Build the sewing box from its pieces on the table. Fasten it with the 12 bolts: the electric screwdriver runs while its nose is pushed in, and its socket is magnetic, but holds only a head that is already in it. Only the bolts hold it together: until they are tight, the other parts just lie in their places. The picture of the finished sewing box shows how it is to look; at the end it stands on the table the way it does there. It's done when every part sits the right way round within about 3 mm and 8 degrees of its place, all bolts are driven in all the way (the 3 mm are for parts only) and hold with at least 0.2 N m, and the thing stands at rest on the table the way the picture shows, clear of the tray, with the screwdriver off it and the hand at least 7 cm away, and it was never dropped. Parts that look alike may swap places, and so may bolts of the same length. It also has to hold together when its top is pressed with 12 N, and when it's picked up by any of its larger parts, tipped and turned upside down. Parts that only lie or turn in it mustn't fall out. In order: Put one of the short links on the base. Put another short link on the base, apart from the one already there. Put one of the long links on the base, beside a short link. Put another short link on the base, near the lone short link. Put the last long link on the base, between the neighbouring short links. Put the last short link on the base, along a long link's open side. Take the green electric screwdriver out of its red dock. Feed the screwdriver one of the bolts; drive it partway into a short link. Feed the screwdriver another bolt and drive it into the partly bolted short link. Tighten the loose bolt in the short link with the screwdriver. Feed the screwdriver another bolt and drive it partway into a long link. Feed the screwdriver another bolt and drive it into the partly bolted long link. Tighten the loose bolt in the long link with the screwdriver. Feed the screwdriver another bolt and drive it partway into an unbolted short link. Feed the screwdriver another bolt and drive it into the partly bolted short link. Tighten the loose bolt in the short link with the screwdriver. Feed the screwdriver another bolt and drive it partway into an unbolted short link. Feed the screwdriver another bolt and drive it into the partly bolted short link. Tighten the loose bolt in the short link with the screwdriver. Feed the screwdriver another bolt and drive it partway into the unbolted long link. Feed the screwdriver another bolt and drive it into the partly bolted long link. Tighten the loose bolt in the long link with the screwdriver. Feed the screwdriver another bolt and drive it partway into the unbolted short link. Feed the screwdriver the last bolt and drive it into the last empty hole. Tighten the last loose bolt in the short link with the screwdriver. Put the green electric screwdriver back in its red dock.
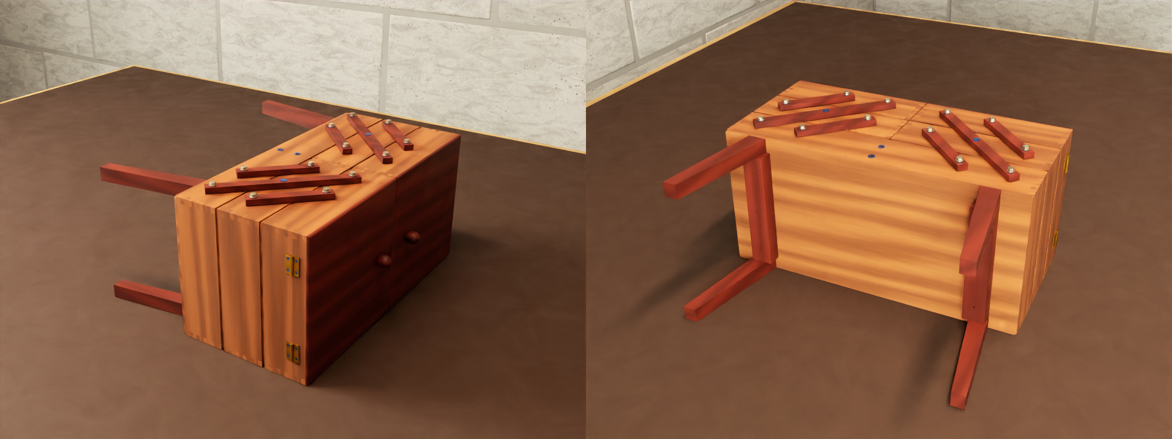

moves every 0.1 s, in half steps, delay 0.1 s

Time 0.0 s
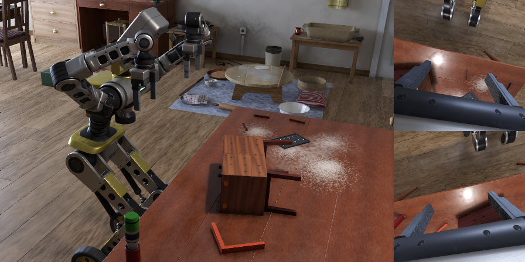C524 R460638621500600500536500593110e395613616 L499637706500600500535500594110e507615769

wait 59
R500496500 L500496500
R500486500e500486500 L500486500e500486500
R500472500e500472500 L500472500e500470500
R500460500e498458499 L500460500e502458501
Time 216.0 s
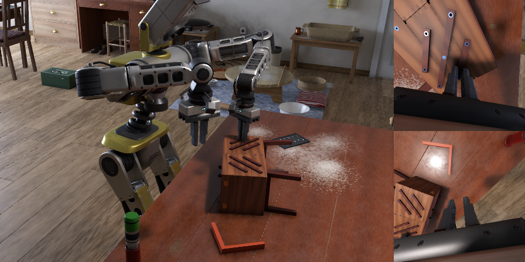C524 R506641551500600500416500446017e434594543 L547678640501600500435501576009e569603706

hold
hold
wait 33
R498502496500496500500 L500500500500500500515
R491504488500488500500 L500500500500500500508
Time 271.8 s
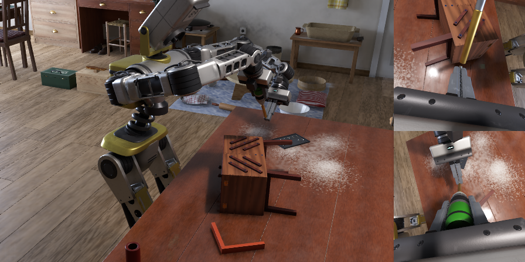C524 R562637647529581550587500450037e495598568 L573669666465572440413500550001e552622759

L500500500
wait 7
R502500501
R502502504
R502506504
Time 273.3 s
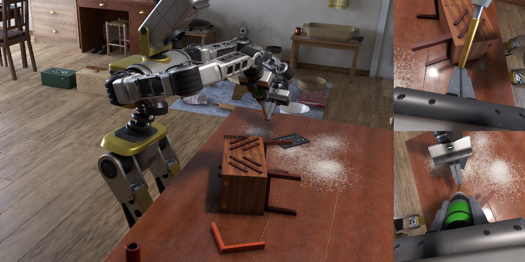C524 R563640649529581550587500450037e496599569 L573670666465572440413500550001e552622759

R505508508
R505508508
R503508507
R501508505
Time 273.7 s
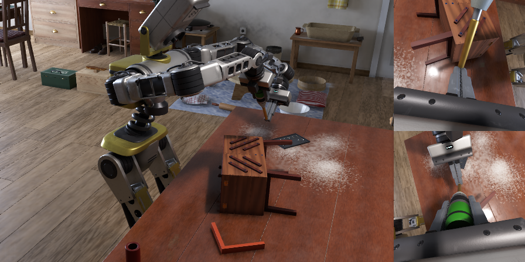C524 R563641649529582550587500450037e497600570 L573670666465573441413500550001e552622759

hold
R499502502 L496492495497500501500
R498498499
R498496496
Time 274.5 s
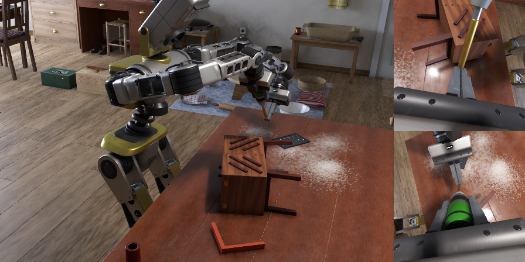C524 R563640648529581550587500450037e496599569 L573669666465572440413500550001e552622759

hold
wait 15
L499500497500500500514
L499500497500500500510
L500502500
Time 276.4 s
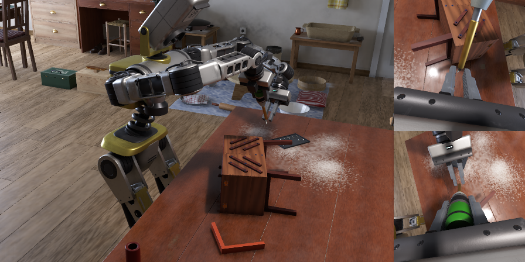C524 R563640648529581550587500450037e496599569 L573669666465572440413500550011e552622759

hold
R498496499
R498494496
R497490493 L501498503
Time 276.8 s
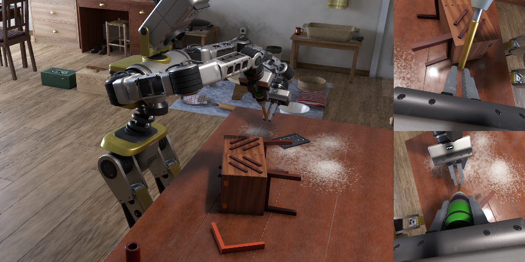C524 R563640648529581550587500450037e496599569 L573670666465572440413500550011e552622759

R493486491499500502500 L503492507
R489480491493500503500 L507488511501498498500
R483476490487500506500 L514488520505496499500
R476476490479500511500 L521500531513490494500e489490510
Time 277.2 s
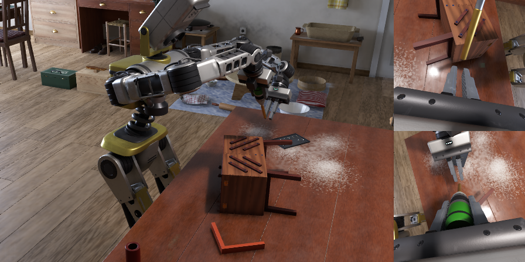C524 R560636646527584546587500450037e495595570 L574668668467573441413500549011e551621760

R470478487474500517500 L530524543526480488500
R469482489470500519500 L535544551537474485500
R468486491468500518500 L537556555544470484500
R470488492468500518500 L541558557547466484500
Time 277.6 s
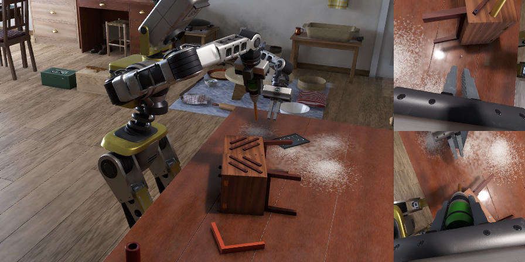C524 R554632644515595527587500450037e495586577 L581676679484589457405498532011e549620762

R468492491468500518500 L543558561549464485500
R470496492469500517500 L542556562548464489500
R476502493475500515500 L542556562543460495500
R488506493481500512500 L540556561533454499500e517496480
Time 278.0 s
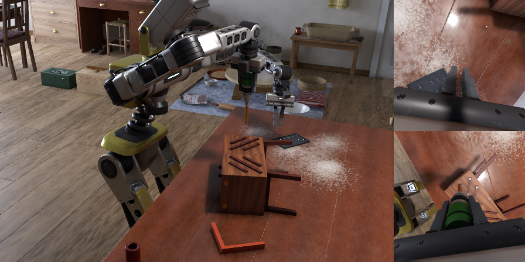C524 R548632642503600505586500450037e497581586 L590688692498599487400499504011e552620758

R501512491489500507500 L535558558523448500500
R507514492 L531554553514446499500
R508512495 L527552544507450500500
L523542532503460499500
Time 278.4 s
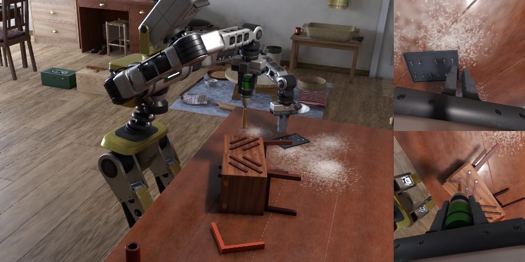C524 R549635640500600500586500450037e499582588 L597700703500600500406500466011e554622756

L513536522500474500500
R500498500 L506528513500488500500
L502518504500496500500
L500508500
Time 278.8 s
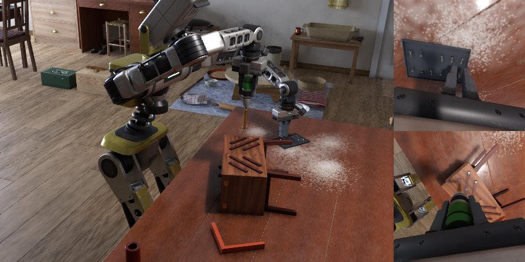C524 R549635640500600500586500450037e499582588 L599706707500600500411500455011e555623756

hold
hold
L500500500
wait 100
L498500499
L494500494500508500500
L490500489500516500500
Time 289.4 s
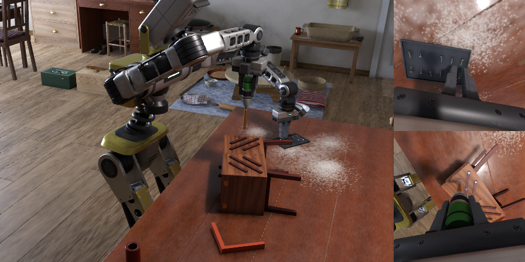C524 R549635640500600500586500450037e499582588 L599707706500600500411500455011e555623756

L482496480500530500500
L473494475500542500500
L469494470500550500500
L469494470500552500500
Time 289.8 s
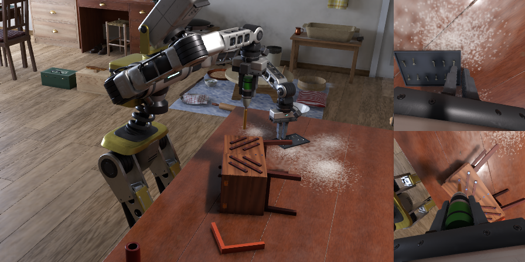C524 R549635640500600500586500450037e499582588 L595706702500600500402500479011e555623755

L467492469497552501500
L466492468492550502500
L465492470481544505500
L465490472470540508500
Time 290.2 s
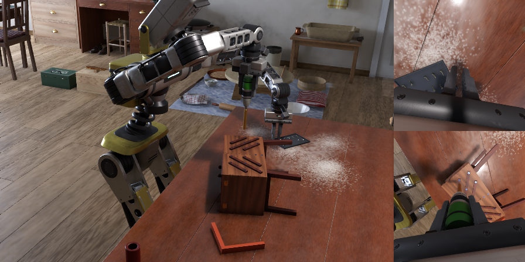C524 R549635640500600500586500450037e499582588 L587704695498600496401499517011e554623756

L466490471465536512500
L467488469460532516500
L469490470461530519500
L472490472460530520500
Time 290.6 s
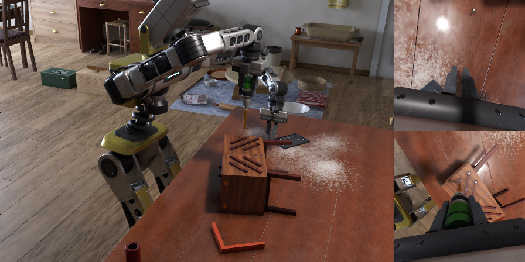C524 R549635640500600500586500450037e499582588 L580702688485595471409499542011e551625760

L472492472461528523500
L471494471464528525500
L473496468468526523500e522510476
L475496464473522519500
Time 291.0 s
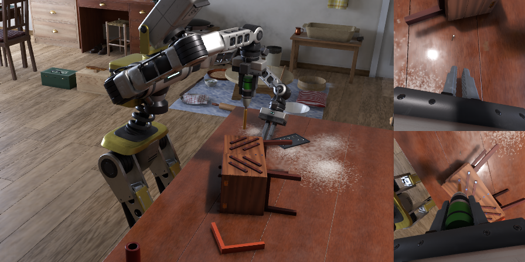C524 R549635640500600500586500450037e499582588 L574700682462579452420498560011e553627757

L482502459484514511500
L487512455494506506500
L492516451497502501500
L492516451
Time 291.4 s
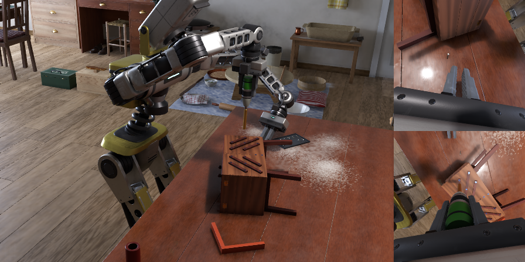C524 R549635640500600500586500450037e499582588 L571702673452571448426499567011e558630751

L492516451500500500500
L494518452
L495516462
L495510476
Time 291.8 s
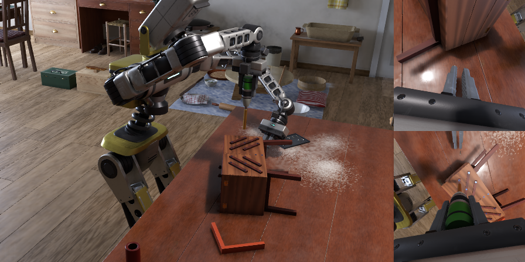C524 R549635640500600500586500450037e499582588 L570705663452571448426499567011e562632744

L497506489
hold
hold
hold
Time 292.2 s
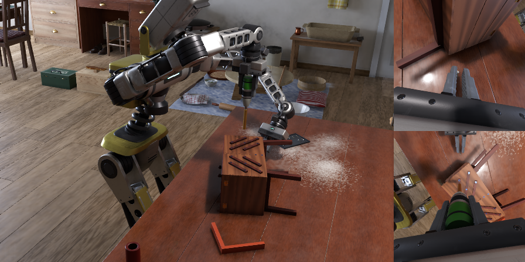C524 R549635640500600500586500450037e499582588 L569707660452571448426500567011e562633743

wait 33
L500500500500500500510
hold
L500502500
L497508501
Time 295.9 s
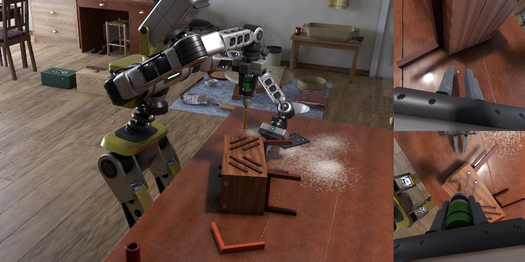C524 R549635640500600500586500450037e499582588 L569707660452571448426500567021e562633743

L497512501
L498514499
L499514497
L499510497
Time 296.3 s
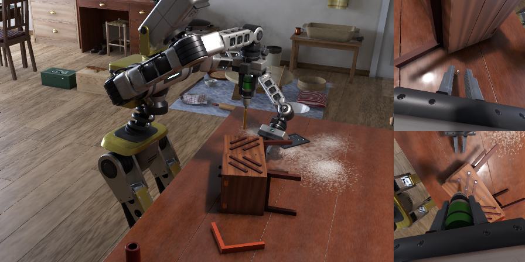C524 R549635640500600500586500450037e499582588 L569709660452571448426500567021e562634742

L498506499
hold
hold
hold
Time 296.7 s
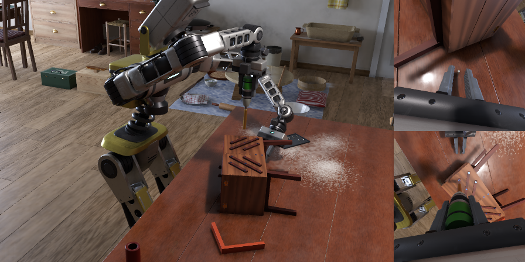C524 R549635640500600500586500450037e499582588 L569710660452571448426500567021e562635742

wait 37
L500500500500500500490
L499504497
L499508497
L498510496
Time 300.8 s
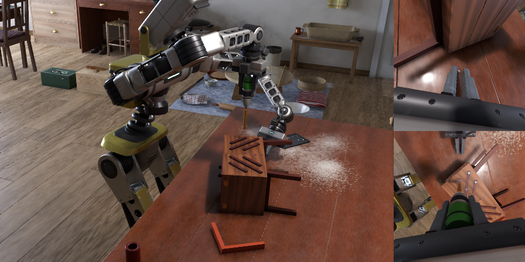C524 R549635640500600500586500450037e499582588 L569711660452571448426500567011e563635741

L498510496
L497510498
L498508499
L498506499
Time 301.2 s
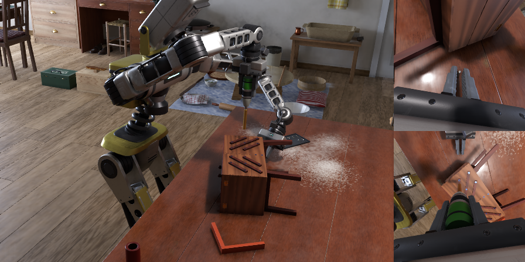C524 R549635640500600500586500450037e499582588 L568713659452571448426500567011e563636740

L500504500
L499504502
hold
hold
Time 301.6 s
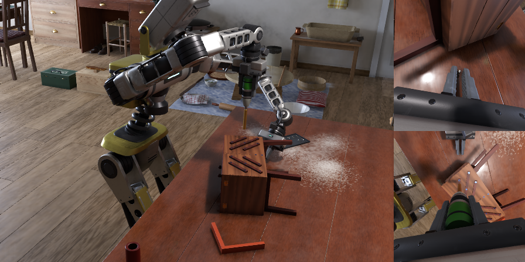C524 R549635640500600500586500450037e499582588 L568714659452571448426500567012e563637740

L500500500500500500488
hold
hold
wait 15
L500496500
